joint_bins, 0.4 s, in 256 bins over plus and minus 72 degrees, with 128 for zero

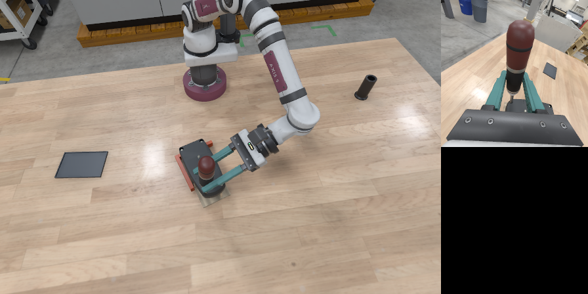R joints -20 52 76 -96 96 -95, 515 -43 204, 22 -88 -42, -92 -33 21, 34. Camera 769 -24 697, -56 5 -83, 14 99 -3

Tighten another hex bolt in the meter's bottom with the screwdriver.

129 126 131 129 126 131 0
